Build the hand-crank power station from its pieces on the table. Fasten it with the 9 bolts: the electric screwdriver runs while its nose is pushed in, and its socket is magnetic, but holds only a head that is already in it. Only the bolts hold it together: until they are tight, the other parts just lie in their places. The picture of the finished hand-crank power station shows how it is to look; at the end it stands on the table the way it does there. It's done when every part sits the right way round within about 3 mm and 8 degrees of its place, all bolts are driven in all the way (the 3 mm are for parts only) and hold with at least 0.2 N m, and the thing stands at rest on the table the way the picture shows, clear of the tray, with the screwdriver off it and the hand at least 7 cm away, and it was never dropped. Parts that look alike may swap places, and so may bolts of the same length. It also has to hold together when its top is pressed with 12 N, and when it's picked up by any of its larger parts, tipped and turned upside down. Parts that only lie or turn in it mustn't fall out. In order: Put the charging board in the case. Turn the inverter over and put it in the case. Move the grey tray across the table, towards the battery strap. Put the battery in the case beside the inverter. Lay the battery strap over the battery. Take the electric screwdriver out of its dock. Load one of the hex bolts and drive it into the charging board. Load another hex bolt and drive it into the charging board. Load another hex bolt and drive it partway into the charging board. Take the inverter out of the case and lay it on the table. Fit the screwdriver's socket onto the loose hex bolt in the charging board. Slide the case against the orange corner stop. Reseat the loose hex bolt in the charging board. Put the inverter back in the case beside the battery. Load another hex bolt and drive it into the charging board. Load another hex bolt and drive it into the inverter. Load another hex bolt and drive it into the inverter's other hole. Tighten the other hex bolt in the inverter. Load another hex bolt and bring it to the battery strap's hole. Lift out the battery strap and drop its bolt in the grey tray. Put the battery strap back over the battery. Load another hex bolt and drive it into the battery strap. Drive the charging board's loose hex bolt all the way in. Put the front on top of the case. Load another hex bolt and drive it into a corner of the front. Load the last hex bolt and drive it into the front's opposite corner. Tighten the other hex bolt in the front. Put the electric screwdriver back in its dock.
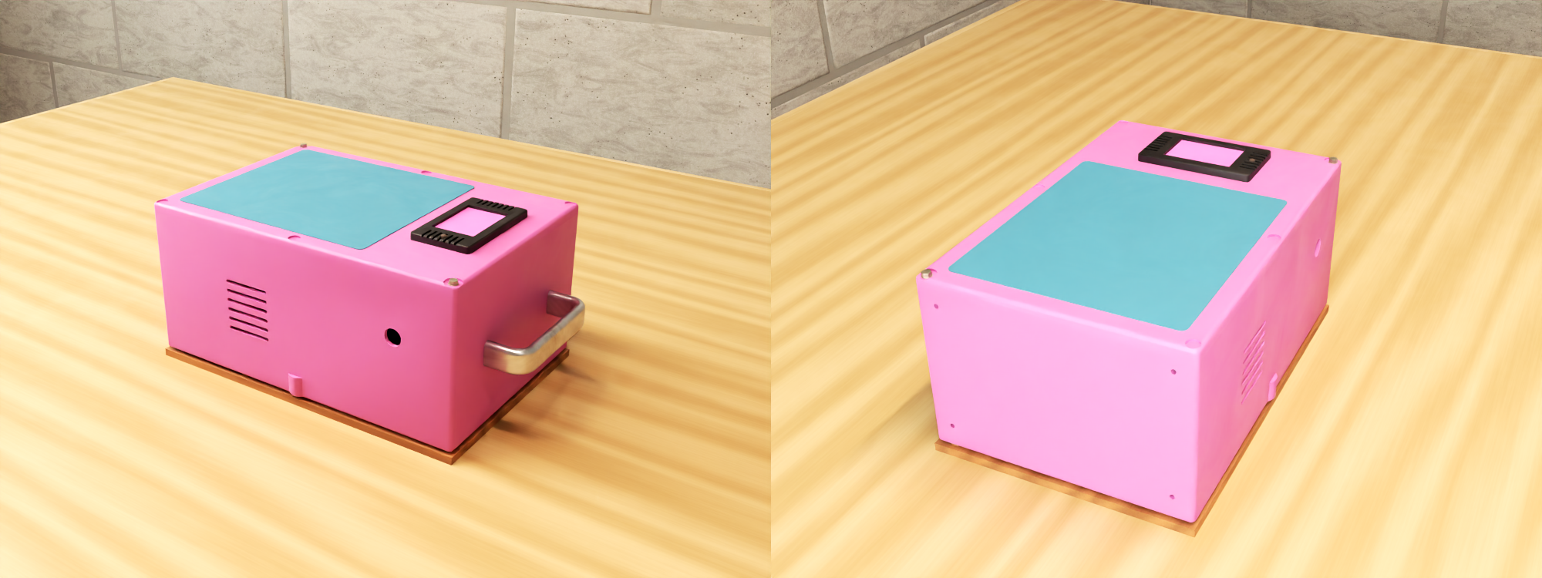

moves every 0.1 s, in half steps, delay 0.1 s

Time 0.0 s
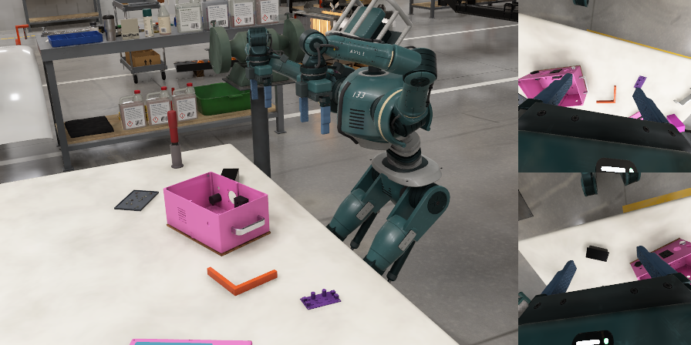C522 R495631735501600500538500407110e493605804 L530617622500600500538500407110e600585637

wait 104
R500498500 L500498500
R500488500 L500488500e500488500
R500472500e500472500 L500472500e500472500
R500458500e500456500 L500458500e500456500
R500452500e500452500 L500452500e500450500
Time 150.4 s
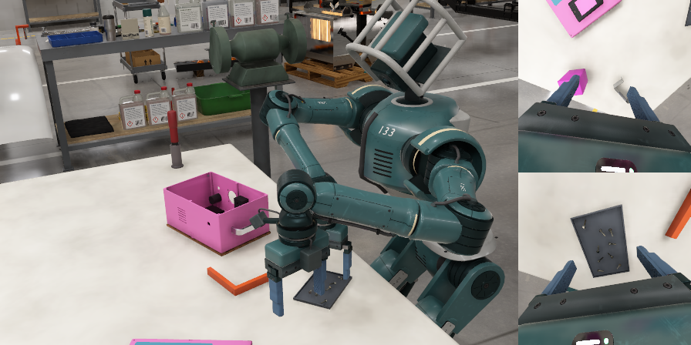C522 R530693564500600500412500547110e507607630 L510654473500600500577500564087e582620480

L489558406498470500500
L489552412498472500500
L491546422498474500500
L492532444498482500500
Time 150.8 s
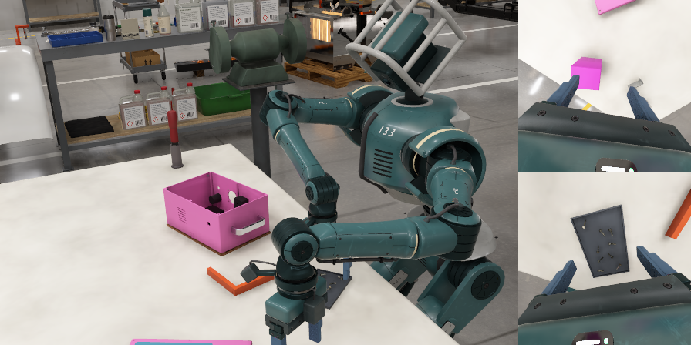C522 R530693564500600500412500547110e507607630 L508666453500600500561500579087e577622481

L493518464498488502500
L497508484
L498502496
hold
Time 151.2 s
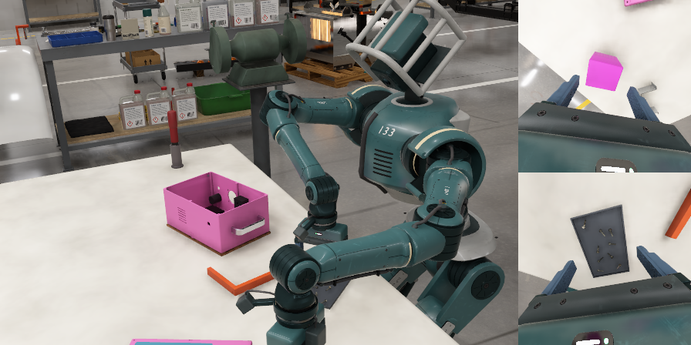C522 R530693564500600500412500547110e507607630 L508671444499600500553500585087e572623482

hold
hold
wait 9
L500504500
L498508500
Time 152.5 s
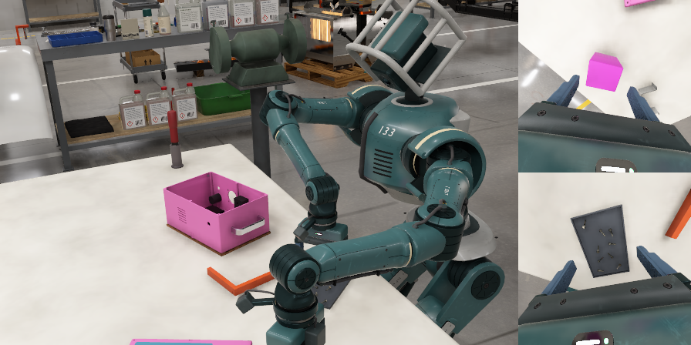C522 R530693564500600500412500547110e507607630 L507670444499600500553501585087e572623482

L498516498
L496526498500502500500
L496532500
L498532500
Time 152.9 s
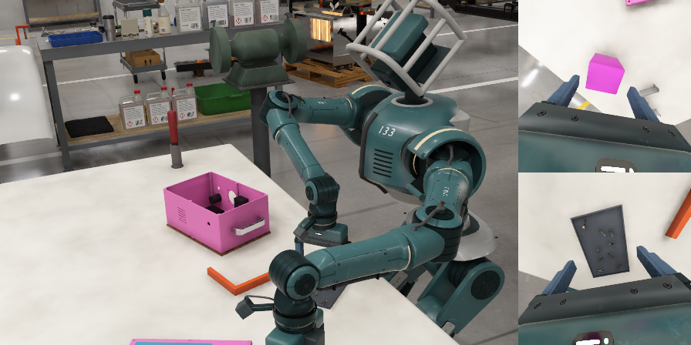C522 R530693564500600500412500547110e507607630 L507674444499600500553501585087e571625483

L500530498
L500530498
L500528500
L500522500
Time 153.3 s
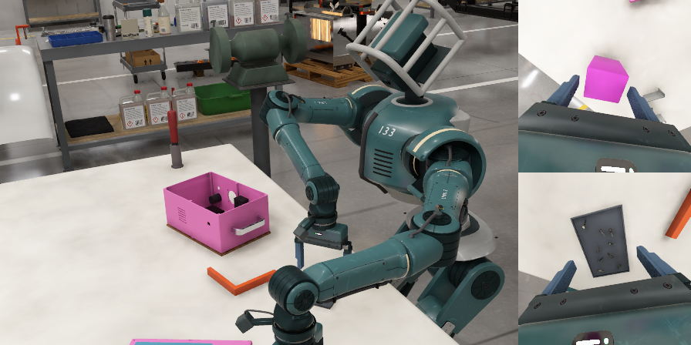C522 R530693564500600500412500547110e507607630 L507681444499600500554501584087e571627483

L500516500
L500512500
hold
L500502500
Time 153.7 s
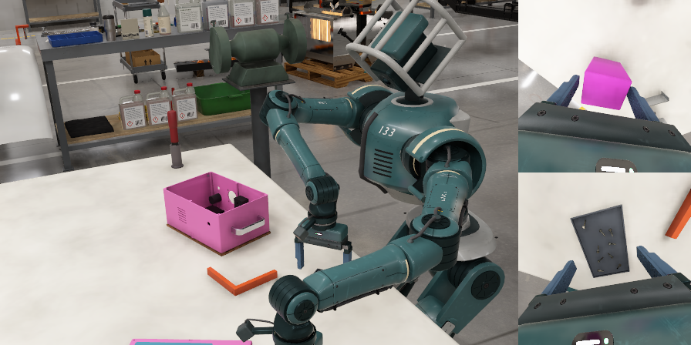C522 R530693564500600500412500547110e507607630 L507684444499600500554501584087e571629483

L500500500500500500460
L500500500500500500460
L500500500500500500460
L500500500500502500460
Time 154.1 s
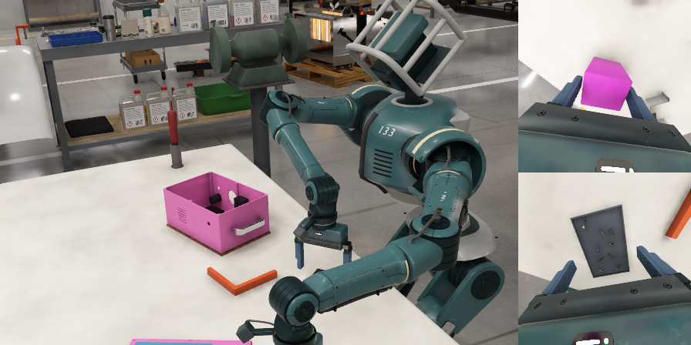C522 R530693564500600500412500547110e507607630 L507685444499600500554501584073e571629483

L500500500500500500460
L500500500500500500490
L500500500500500500490
L500496500500500500490
L500490502
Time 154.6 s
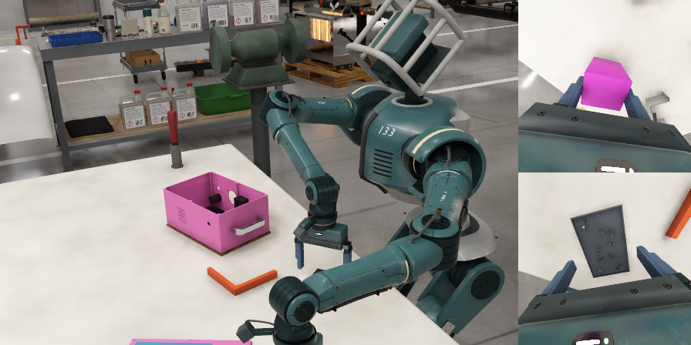C522 R530693564500600500412500547110e507607630 L507685444499600499554501584067e571629483

L500478502
L500464500
L500454500
L500454500
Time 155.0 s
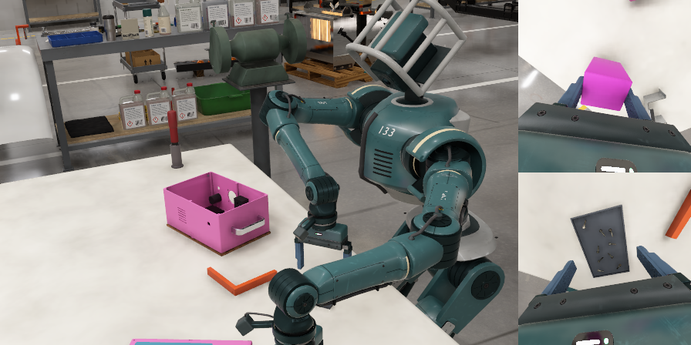C522 R530693564500600500412500547110e507607630 L507680444499600500554501584067e571627483

L500464500
L500476500
L498486500
L498492502
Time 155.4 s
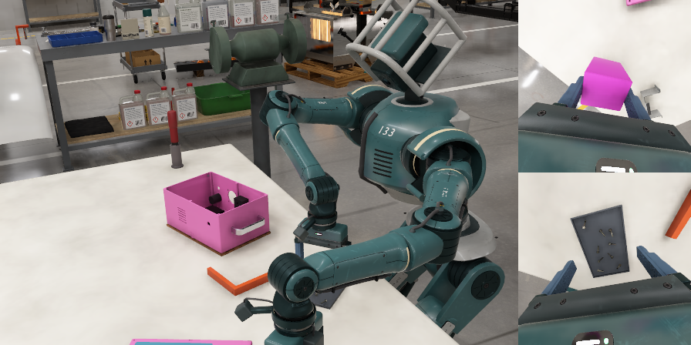C522 R530693564500600500412500547110e507607630 L507674444499600500554501584067e571625483

L500496502
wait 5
L500496500
hold
hold
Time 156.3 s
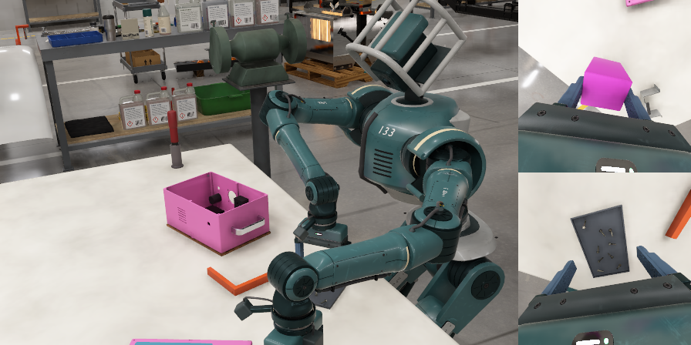C522 R530693564500600500412500547110e507607630 L507674444499600500554501584067e571625483

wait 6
R498498502 L500496502
R492488502498506500500 L499494514504504500500
R484474503494514500500 L497490530508508500500
R470452505488524498500 L492484554514512501500
R456432506482534497500 L489478576520518503500e512492496
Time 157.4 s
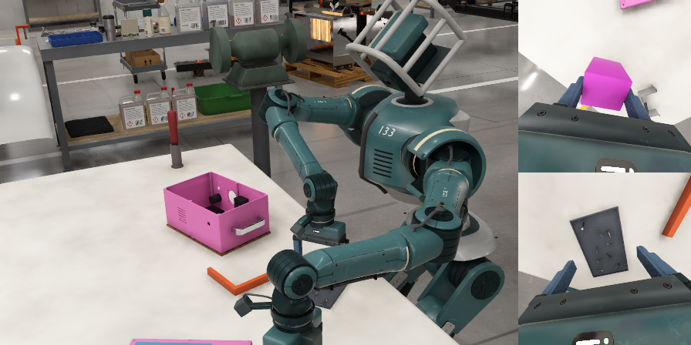C522 R528691565500600498414501551110e506605632 L506673447499600502556499583067e571625483

R446420510480540495500 L487472594524522503500
R442414512480544493500 L484470603526524505500
R439412514478544491500 L482470609528526505500
R440410512478544489500 L482468607528526507500
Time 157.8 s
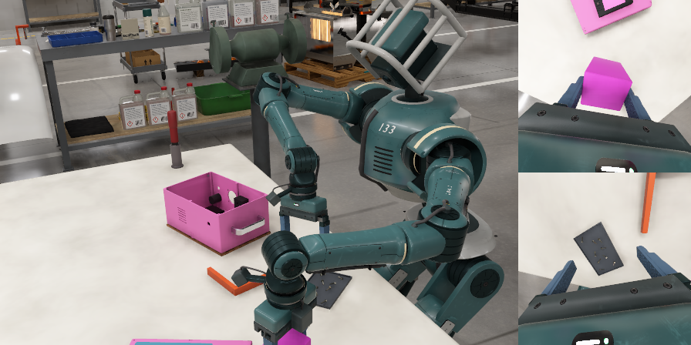C522 R517675566501599484432512572110e502597646 L503668465498598518568488572067e573624482

R440412510478542487500 L484468607528524509500
R436412508478544487500 L484468607530524509500
R436412508481542485500 L482468607530524511500
R436412510481542483500 L482470611530524513500
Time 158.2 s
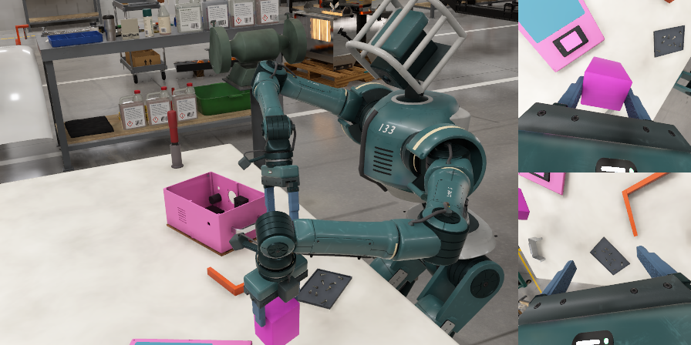C522 R504656568501595468459530586110e501592661 L500662487498592538581479555067e573625482

R442416512481540483500 L482468611530522513500e490504504
R448424512481534483500 L484466609527522515500
R462444509486524487500 L482466609527522517500
R476462505492516492500 L480468609529522517500
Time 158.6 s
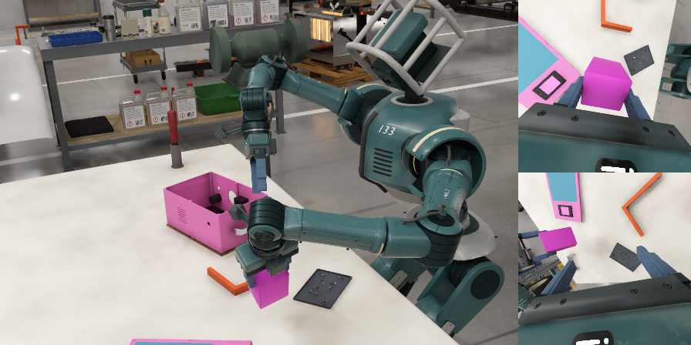C522 R491638571502589455490545589110e502591671 L496656510497583556590478537067e571627483

R490484502496508496500 L480468605529520517500
L484466605529518517500
R500500500 L486464606529518519500e478512511
L484464605529516521500
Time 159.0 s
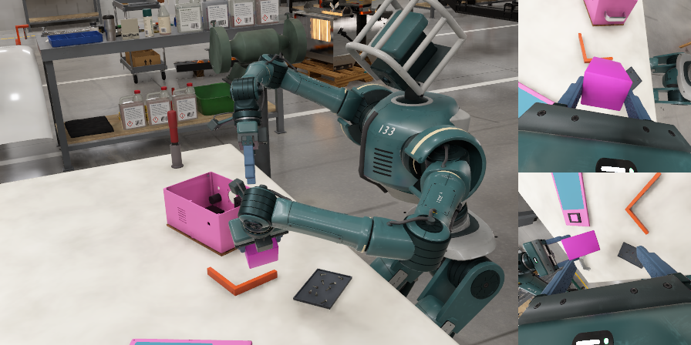C522 R488633571502587451498549587110e503591672 L492650533497570572597484519067e566630485

L485468593527514519500
L485472583523512517500
L490476562517508515500
L495484540512506510500
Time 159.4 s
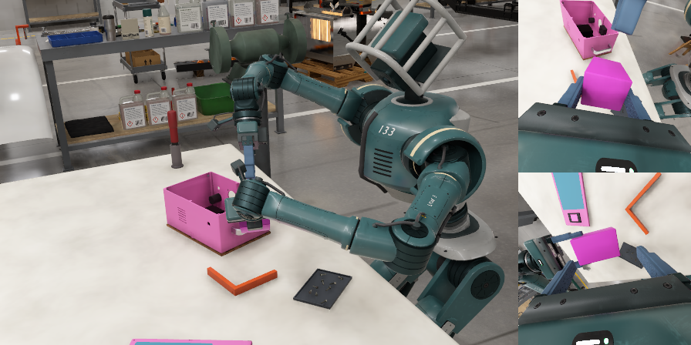C522 R488633571502587451498549587110e503591672 L489644553497555584600496506067e560633488

L497490516508502504500
hold
L500498500
R500500500
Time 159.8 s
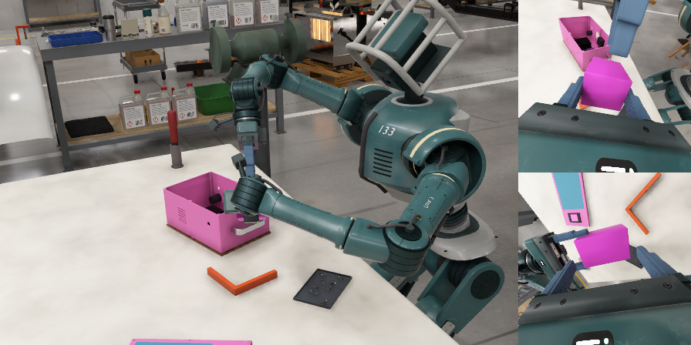C522 R488633571502587451498549587110e503591672 L488642558497550587600500504067e559634489

hold
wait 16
R500502498
R500508496
R500514492498500500500
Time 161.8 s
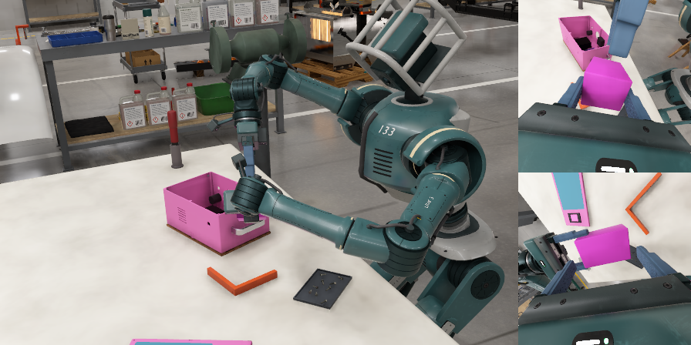C522 R488634571502587451498549587110e502591672 L488642558497550586600500504067e559634489

R500518488
R500520488498500502500
R500518490
R500512494e502498496
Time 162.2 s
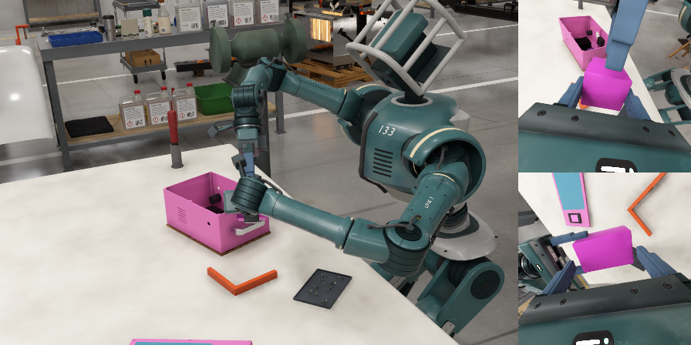C522 R488638569501586450498550586110e502592671 L488642558497550586600500504067e559634489

R500506496
hold
hold
hold
hold
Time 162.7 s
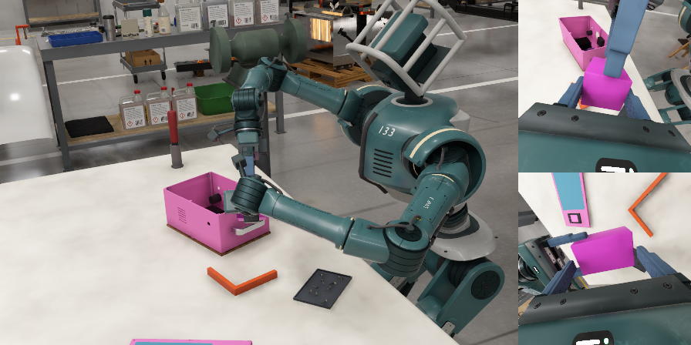C522 R488639568501586450498550586110e502592670 L488642558497550586600500504067e559635489

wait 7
R502500500498500500500
R500502498
R500504496
R500506496
R500508496
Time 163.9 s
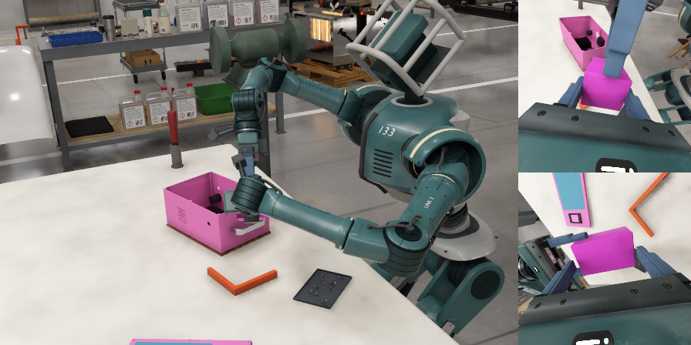C522 R488639568501586449498551586110e502593670 L488642558497550586600500504067e559635489

R500510494
R500510494
R500510496
R500508496
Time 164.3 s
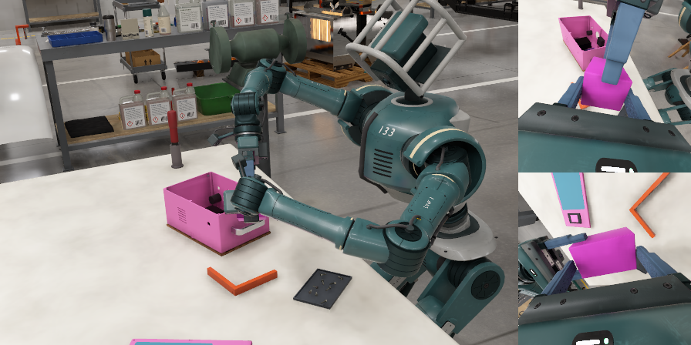C522 R488641566501586449498551586110e501593669 L488642558497550586600500504067e559635489

R500508496
R500506496
R500508494
R500508494
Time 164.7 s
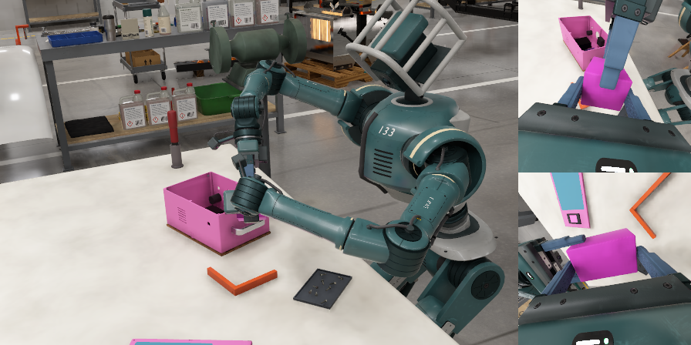C522 R487643566501586449498551586110e501594668 L488642558497550586600500504067e559635489

hold
hold
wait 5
R500500500500502500460
R500500500500502500460
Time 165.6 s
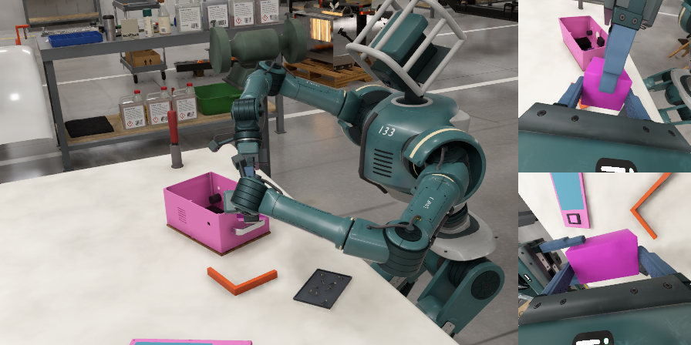C522 R487644565501586449498551586110e501595668 L488642558497550586600500504067e559635489

R500500500500500500460
R500500500500500500490
R500500500500500500490
R500500500500500500490
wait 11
L500498500502502500520
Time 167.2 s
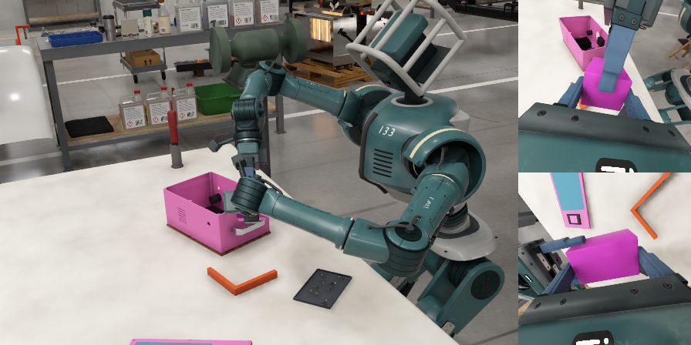C522 R487644565501586449498551586106e501595668 L488642558497550586600500504067e559635489

hold
L500502500500500500500
L502502500
hold
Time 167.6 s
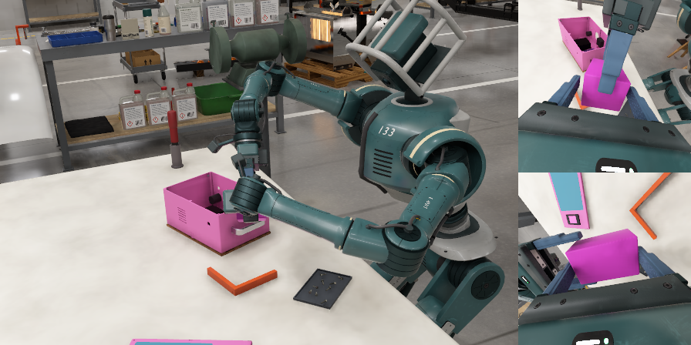C522 R487645565501586449498551586106e501595667 L488642558497550587600500503087e558635489

hold
hold
L500498496
L500494490
L501488480
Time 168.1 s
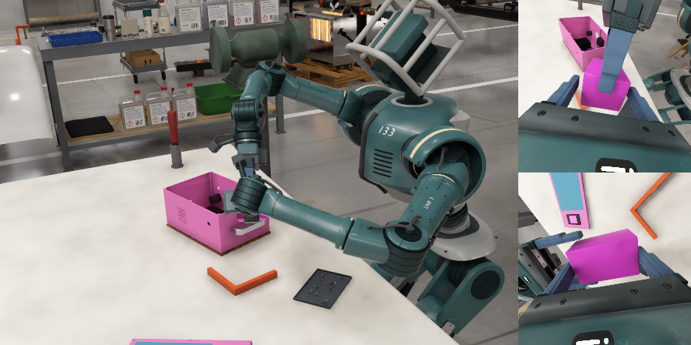C522 R487644565501586449498551586106e501595667 L488642558497550587600500503087e559635489

L501482470
L501478462
L501476460e508482494
L501480468
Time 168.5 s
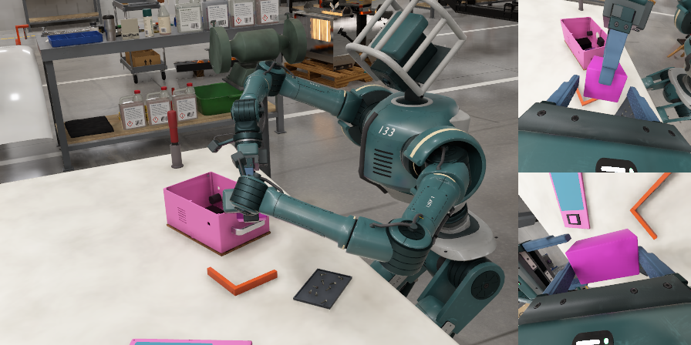C522 R487644565501586449498551586106e501595667 L488639552497550587600500503087e560633488

L501486478
L500494488
hold
hold
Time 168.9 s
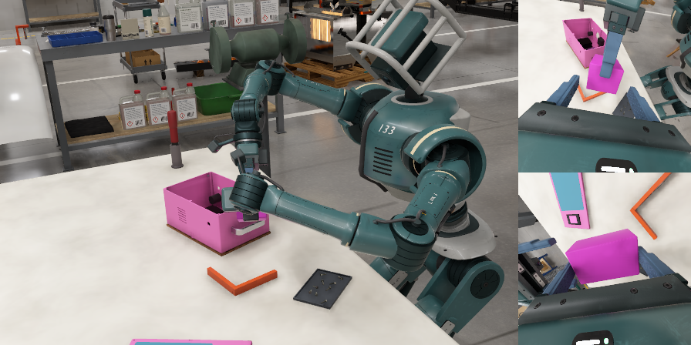C522 R487645565501586449498551586106e501594667 L488636547497550587600500503087e561631488

hold
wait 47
R498496506 L504500496498500500460
R493498516502504498500 L511502486494500500460
R485498533504508496500 L519508469488500500460
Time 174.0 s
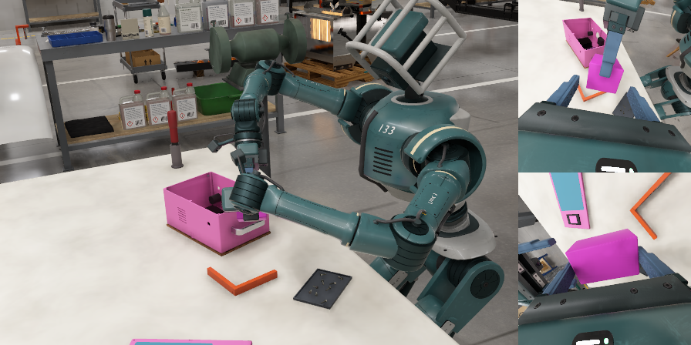C522 R487644565501586449498551586106e501594668 L489636547497550586600500503086e561631488

R476500553508512494500 L532516449480500499460
R465500571510516492500 L544524434474500501460
R461502583512518490500 L553534422468502501460
R457506588514520491500 L557544418466502499500
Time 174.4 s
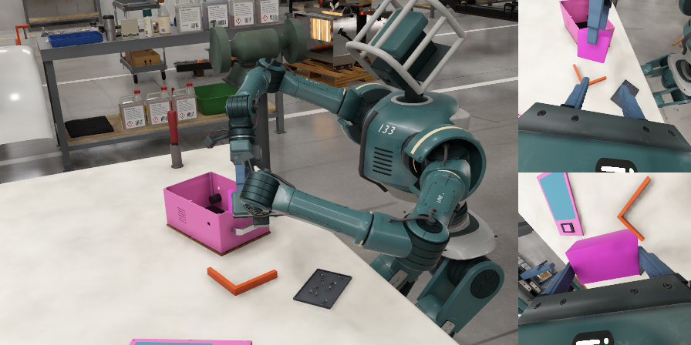C522 R482645575500589454508546589106e501594674 L495639537497561579600500504050e567629484

R455510592514520491500 L557550418466500499500
R454512594514522493500 L557554420468500499500
R454510594514522493500 L555556426468502499500
R457510592514522493500 L551558430470502499500
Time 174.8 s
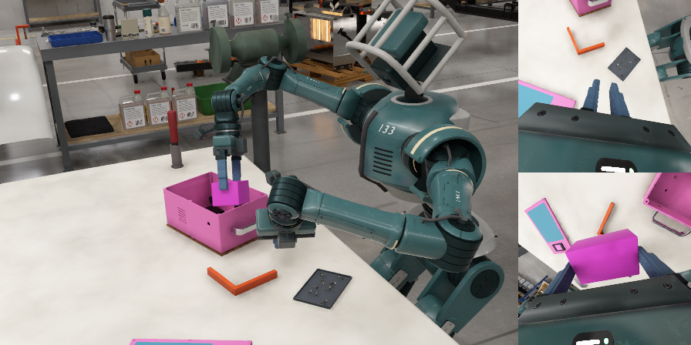C522 R473647595500593464524535590106e503594685 L507649520497578562600501503019e580628480

R454512594512522494500 L547558430470500499500
R456514594514522495500 L547560428470500499500
R459514593514520495500 L547558430472502499500
R456514594514522495500 L549562428472502499500
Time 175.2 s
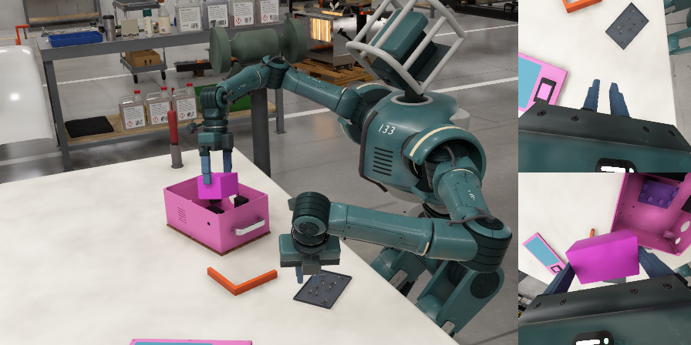C522 R463651615500596473540525588106e505596693 L517661505498590543600501503019e592627478

R456514596514522497500e513502525 L551562428472500499500
R456514594514522497500 L551560428470500499500
R455514588514522497500 L547558428470500499500
R453516590514524499500 L545554428472502499500
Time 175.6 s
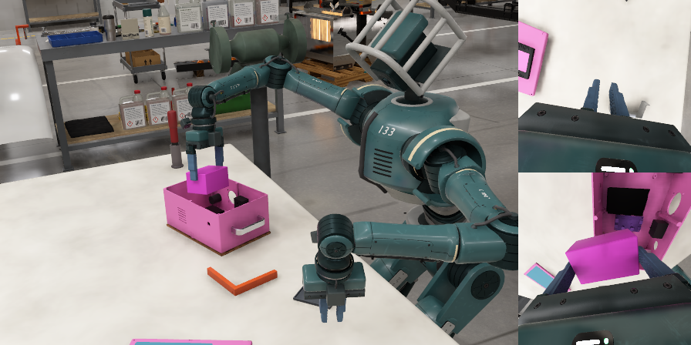C522 R454654635500599483554514583106e507597699 L528675490499597524600500502019e603627478

R453516592514524499500 L543550430474502499500
R457512590514522499500 L538542439478500501500
R461510585512520498500 L528530459482500501500
R467508569510516500500 L515516477490500500500
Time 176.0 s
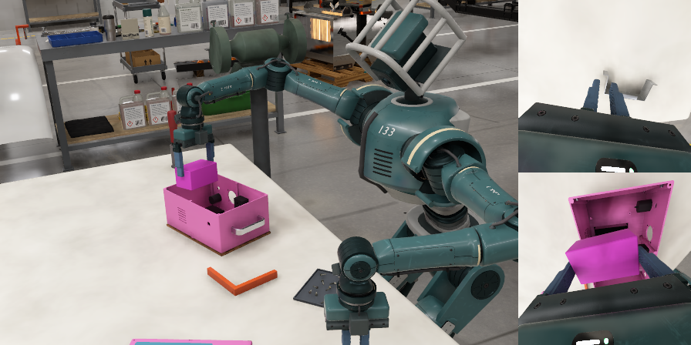C522 R444658655500600494568505573106e507600700 L537685475500600505600500501019e612624479

R478506549508512500500 L506506490
R489502524
R496496508502502502500
R498496502
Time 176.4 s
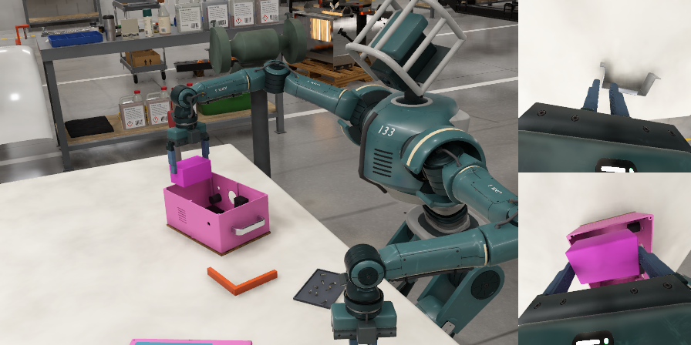C522 R439660666500600499574501567106e506601701 L539687472500600501600500501019e613624479

hold
hold
hold
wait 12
R500504500
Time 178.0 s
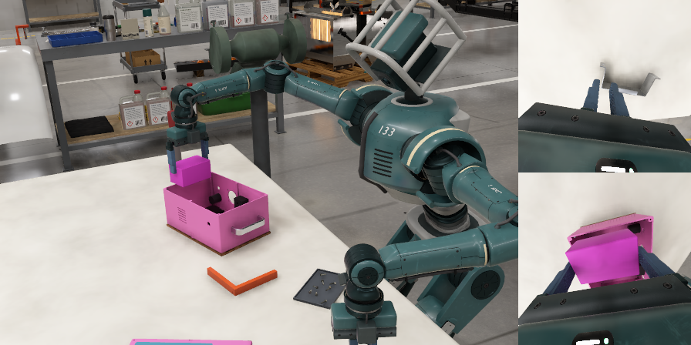C522 R439660666499600499574501567106e506601701 L539687472500600501600500501019e613624479

R498514500
R498528502500502500500
R498540502
R500550502e496512498
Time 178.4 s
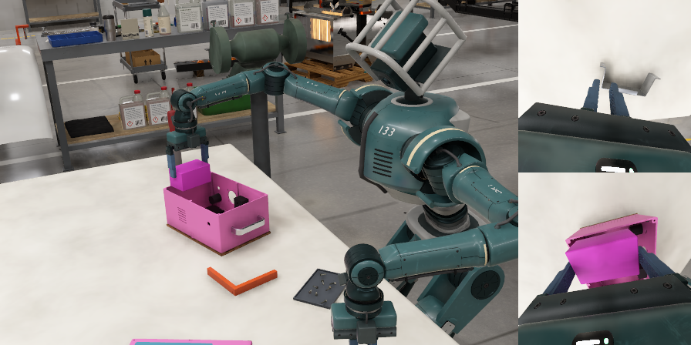C522 R438665666499600499575501566106e506603701 L539687472500600501600500501019e613624479

R500554500
R502556498
R502556500
R500554502
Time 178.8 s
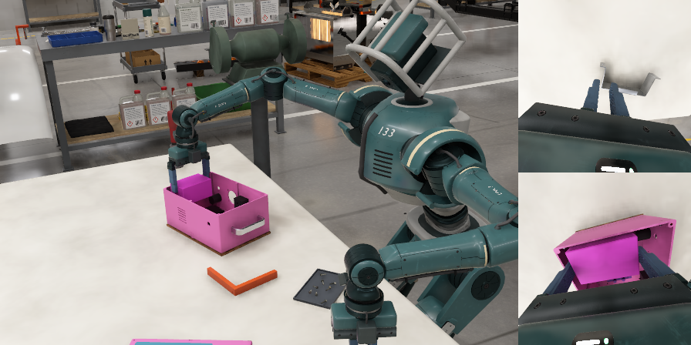C522 R438677666499600499575501566106e505606701 L539687472500600501600500501019e613624479

R498550500
R498544498
R496536498
R496528500
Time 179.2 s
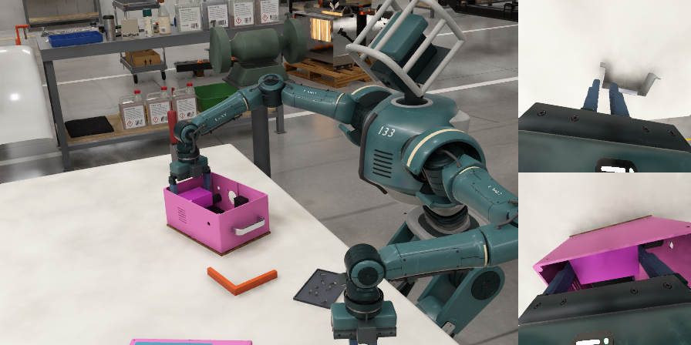C522 R438688666499600499575501566106e503612700 L539687472500600501600500501019e613624479

R498520502
R498510502
R500504500
hold
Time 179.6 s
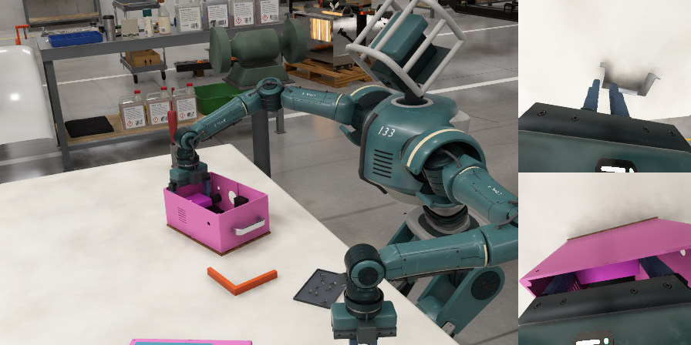C522 R437692666499600499575501566106e502614699 L539687472500600501600500501019e613624479

hold
R500496500
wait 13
R500498500
R502500500
hold
